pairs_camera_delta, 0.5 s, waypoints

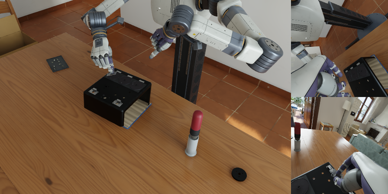R -144 -115 1055, 29 84 46, -8 50 -86, 0, tips 16 37 123, 16 55 124, 7 45 63, -10 43 56, -22 42 51. L 29 -168 989, -64 59 49, -26 44 -86, 4, tips 16 -33 124, 16 -61 125, 6 -43 74, -10 -40 66, -22 -40 59. Base. Camera 1611, 0 -75 -66

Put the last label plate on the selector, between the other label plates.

R: position x=-21 y=+55 z=-13 rotation rx=+10.9 ry=+14.5 rz=+24.5 thumb thumb_x=+1 thumb_y=+8 thumb_z=-2 index index_x=+1 index_y=-8 index_z=-3 middle middle_x=+0 middle_y=+0 middle_z=+0 ring ring_x=+0 ring_y=+0 ring_z=+0 little little_x=+0 little_y=+0 little_z=+0 | L: position x=+34 y=+26 z=-25 rotation rx=+11.2 ry=-17.8 rz=-25.4 grip=+1 thumb thumb_x=+0 thumb_y=-1 thumb_z=+0 index index_x=+0 index_y=+0 index_z=+0 middle middle_x=+0 middle_y=+0 middle_z=+0 ring ring_x=+0 ring_y=+0 ring_z=+0 little little_x=+0 little_y=+0 little_z=-1 | base forward=+0 left=-1 turn_left=+0.0
